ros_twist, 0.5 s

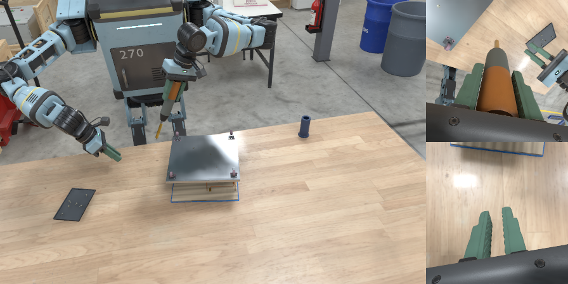R 488 -141 159, -2 55 -83, 98 16 8, 15. L 461 77 355, 3 -41 -91, 36 -85 39, 34. Base. Camera 1445 56 927, -77 12 -62, 18 98 -4

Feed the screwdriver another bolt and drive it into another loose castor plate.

right_twist: {linear: {x: 0.049, y: -0.167, z: -0.102}, angular: {x: -0.80, y: -0.34, z: 0.32}}
right_gripper: {position: 0.010}
left_twist: {linear: {x: -0.026, y: 0.234, z: -0.003}, angular: {x: 0.44, y: 0.03, z: 0.00}}
left_gripper: {position: 0.001}
cmd_vel: {linear: {x: 0.000, y: 0.000}, angular: {z: 0.000}}
